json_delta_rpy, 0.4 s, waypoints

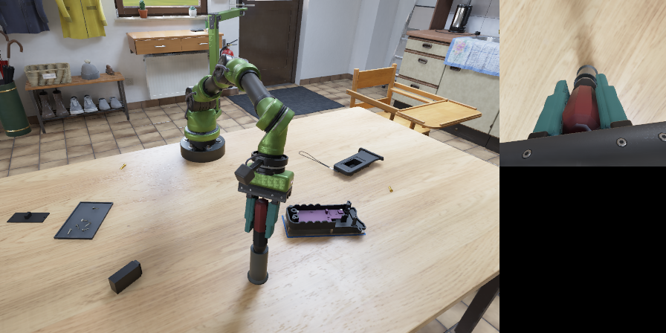R 352 -514 154, -2 -27 -96, -100 9 -1, 32. Camera 453 -982 584, -22 83 -52, 96 28 3

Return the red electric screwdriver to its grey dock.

{"arm": {"position": {"x": 0.3, "y": 0.6, "z": 0.9}, "rotation": {"roll": 0.5, "pitch": 0.1, "yaw": 0.0}, "grip": 0.64}}
